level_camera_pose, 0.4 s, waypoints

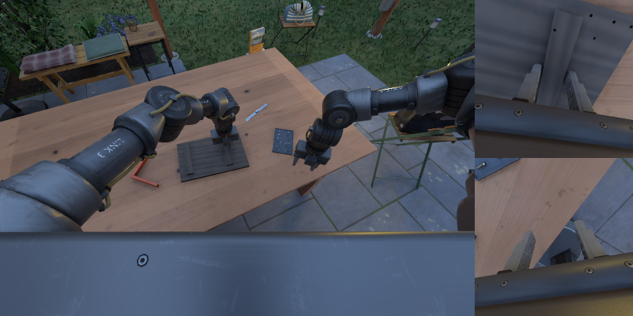R 260 634 334, 1 100 0, 94 -1 -34, 59. L -54 720 472, 0 100 -1, 97 0 25, 37. Base. Head 0 60. Camera 747, 0 87 50, 100 0 0
R565658333501600500594499466059 L486680368500600499597500525037 B500500500 E500500

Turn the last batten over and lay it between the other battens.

R565659334 L486679368500600499597500525040 E501500
